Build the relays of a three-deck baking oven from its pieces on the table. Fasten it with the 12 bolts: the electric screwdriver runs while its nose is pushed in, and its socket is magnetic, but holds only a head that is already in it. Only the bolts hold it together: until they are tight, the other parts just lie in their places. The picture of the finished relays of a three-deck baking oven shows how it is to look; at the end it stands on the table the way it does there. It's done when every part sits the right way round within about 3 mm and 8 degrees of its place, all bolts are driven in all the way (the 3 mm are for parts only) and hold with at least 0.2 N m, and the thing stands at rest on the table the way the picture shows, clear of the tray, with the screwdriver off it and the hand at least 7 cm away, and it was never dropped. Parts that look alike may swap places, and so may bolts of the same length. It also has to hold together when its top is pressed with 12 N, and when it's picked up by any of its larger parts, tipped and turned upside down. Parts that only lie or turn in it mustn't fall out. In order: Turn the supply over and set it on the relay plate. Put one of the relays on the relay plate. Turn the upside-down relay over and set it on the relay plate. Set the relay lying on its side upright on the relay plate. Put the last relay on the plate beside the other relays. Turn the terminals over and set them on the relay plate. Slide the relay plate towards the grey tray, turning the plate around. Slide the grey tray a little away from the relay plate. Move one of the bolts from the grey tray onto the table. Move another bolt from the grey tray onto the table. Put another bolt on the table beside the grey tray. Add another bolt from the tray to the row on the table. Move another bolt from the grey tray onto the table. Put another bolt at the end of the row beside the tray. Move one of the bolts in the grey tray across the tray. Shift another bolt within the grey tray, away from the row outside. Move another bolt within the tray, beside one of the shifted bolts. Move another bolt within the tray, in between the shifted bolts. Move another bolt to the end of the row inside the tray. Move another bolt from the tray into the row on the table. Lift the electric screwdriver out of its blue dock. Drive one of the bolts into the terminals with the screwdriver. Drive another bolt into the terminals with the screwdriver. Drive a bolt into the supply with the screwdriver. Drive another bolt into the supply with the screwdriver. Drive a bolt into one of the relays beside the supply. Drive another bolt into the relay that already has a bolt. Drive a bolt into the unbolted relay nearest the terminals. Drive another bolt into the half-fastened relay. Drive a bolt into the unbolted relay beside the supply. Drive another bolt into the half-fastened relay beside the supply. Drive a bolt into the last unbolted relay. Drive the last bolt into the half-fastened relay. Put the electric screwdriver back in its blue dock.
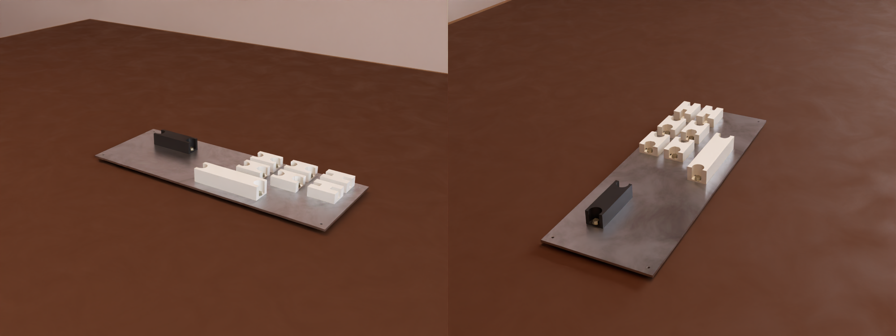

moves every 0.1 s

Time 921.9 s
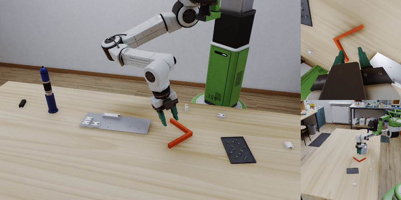C532 R523663467527596500413525457044e458610538

R553500493495486493500e514510473
R553501493495486493500
R552501494495487493500
R552501493494487493500
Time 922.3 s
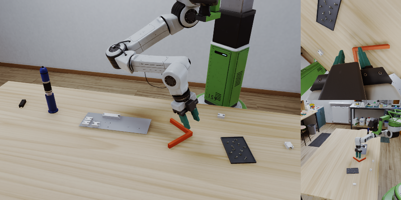C532 R545663464536593500427529438044e465615526

R553502492494487493500
R553502492494487493500
R554501492493487493500e525509473
R553501492493487493500
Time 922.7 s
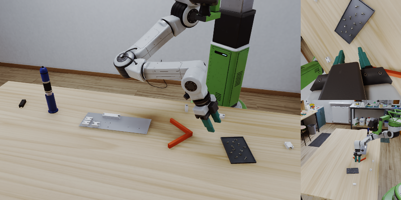C532 R568664460546589500443529423044e475620515

R553501493493487493500
R554502493492487493500
R555502493492488493500
R555503492492488493500
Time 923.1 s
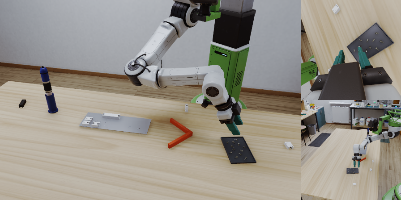C532 R591665457554584500462525411044e488624504

R554503493491488493500e533506479
R554504493490488493500
R554505493490489493500
R553507493491489493500
